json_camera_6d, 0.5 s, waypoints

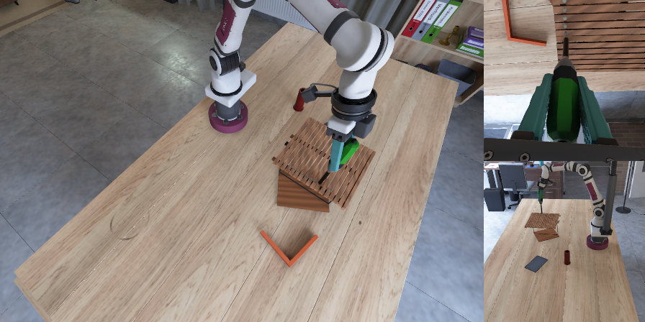R 223 -2 484, 19 66 73, 71 -61 36, 31. Camera 725, 0 -50 -87
{"arm": {"position": [0.223, -0.002, 0.484], "rotation": [-0.678, -0.448, 0.582, 0.709, -0.608, 0.358], "gripper": 0.031}}

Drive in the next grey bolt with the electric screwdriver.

{"arm": {"position": [0.223, 0.000, 0.485], "rotation": [-0.675, -0.446, 0.587, 0.708, -0.614, 0.348], "gripper": 0.000}}
